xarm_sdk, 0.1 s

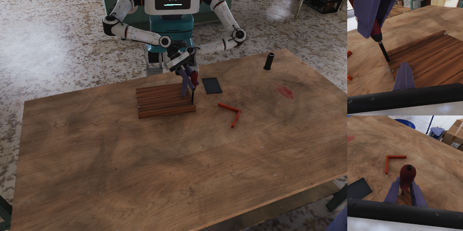R 594 73 914, 52 51 -69, 71 -71 0, 29. L 534 27 805, 82 -23 -52, -26 -96 0, 0. Base. Camera 1592 -123 1693, -71 6 -70, 9 100 0
right.set_servo_cartesian([593.8, 73.1, 913.7, 179.9, -46.7, 45.1])
right.set_gripper_position(193)
left.set_servo_cartesian([534.0, 26.6, 804.9, 179.8, -58.4, -15.1])
left.set_gripper_position(0)
base.move(0.0, 0.0, 0.0)

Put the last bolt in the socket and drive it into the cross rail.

right.set_servo_cartesian([593.6, 72.2, 905.8, 179.8, -46.3, 45.0])
right.set_gripper_position(7)
left.set_servo_cartesian([534.4, 27.0, 803.0, 179.7, -58.1, -15.0])
left.set_gripper_position(18)
